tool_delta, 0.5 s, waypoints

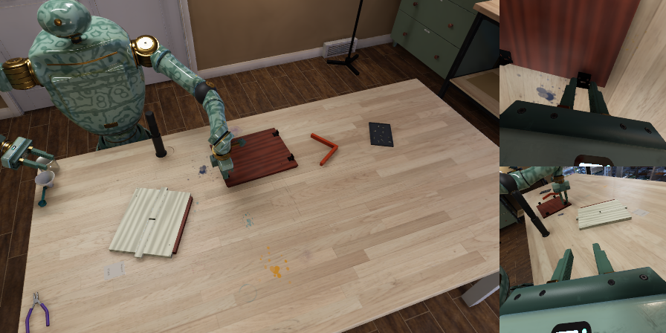R -740 865 809, 92 38 -10, -11 0 -99, 38. L -115 989 855, -2 99 10, 35 10 -93, 23. Base. Camera 1030, -1 74 67, 100 1 0

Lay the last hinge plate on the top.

R500500500500500500500 L500501506503501500477
